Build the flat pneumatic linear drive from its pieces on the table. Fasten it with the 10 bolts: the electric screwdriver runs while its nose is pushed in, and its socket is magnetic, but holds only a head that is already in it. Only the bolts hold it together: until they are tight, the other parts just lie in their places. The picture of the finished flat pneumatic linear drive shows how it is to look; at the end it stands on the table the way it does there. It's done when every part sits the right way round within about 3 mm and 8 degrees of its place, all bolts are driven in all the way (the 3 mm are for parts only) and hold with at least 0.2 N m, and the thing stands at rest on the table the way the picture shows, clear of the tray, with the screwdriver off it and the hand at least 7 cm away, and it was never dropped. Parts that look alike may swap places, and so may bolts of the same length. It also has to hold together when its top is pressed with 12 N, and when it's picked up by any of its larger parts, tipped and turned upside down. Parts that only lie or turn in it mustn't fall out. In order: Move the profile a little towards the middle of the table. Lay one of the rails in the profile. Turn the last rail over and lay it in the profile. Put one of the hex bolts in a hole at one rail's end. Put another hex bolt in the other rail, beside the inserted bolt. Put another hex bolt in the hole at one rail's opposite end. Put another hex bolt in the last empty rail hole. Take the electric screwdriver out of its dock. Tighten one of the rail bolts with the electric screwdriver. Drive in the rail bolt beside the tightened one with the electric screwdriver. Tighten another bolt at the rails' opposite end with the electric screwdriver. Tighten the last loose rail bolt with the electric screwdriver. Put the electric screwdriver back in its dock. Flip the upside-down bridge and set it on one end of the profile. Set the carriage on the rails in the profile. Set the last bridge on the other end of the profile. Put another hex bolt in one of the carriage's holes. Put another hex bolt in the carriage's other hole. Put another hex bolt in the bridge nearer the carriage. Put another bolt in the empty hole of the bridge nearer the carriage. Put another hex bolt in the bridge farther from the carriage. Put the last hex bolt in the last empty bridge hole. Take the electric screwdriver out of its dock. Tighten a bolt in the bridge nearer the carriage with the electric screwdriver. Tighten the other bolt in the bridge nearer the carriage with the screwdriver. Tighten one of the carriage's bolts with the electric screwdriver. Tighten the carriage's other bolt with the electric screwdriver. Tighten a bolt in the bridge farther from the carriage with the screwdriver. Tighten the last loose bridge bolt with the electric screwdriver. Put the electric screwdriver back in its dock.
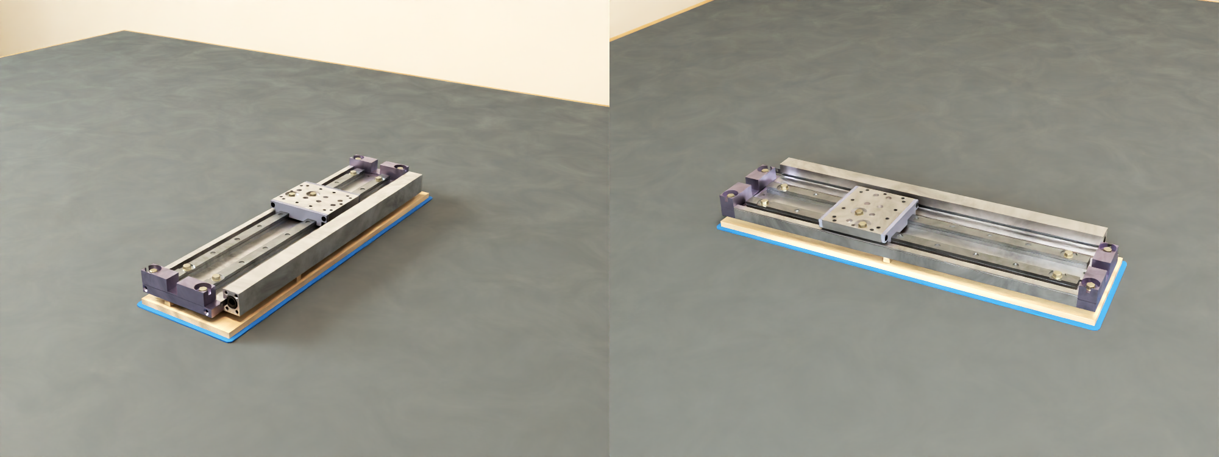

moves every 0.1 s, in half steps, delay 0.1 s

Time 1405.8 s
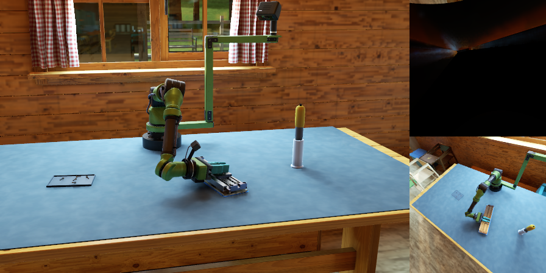C516 R519633610587514547453497588014e472570638

hold
hold
hold
hold
hold
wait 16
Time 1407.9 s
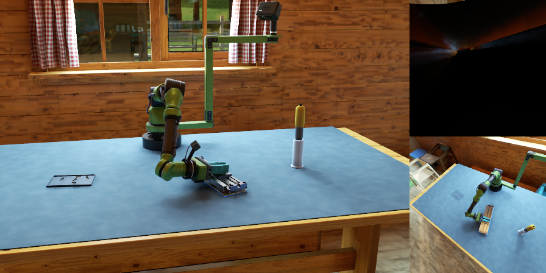C516 R519633610587514547453497588014e472570638

hold
hold
hold
hold
hold
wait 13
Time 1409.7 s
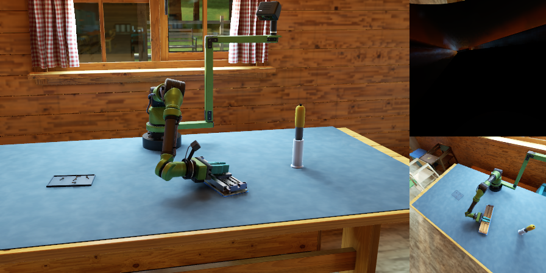C516 R519633610587514547453497588014e472570638

hold
hold
hold
hold
hold
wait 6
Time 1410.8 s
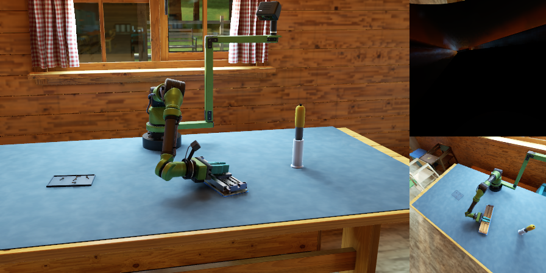C516 R519633610587514547453497588014e472570638

hold
hold
hold
hold
hold
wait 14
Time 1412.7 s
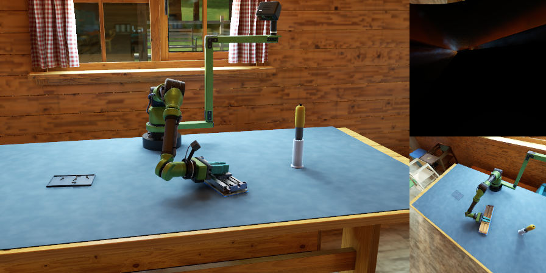C516 R519633610587514547453497588014e472570638

hold
hold
hold
hold
hold
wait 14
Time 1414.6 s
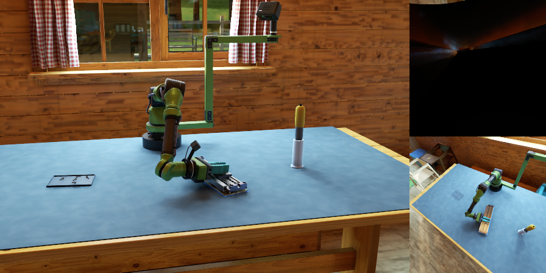C516 R519633610587514547453497588014e472570638

hold
hold
hold
hold
hold
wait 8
